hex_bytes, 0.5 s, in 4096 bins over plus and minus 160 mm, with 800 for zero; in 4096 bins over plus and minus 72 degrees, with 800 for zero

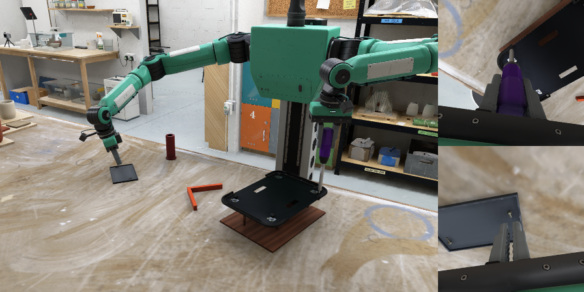R -409 615 1326, 24 97 9, -36 0 93, 6. L 317 387 969, 0 100 5, -100 0 5, 29. Base. Camera 650, 0 38 92, 100 -1 0

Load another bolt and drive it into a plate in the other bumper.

8388038D9800800800ED780380D883800800800FFF800800800
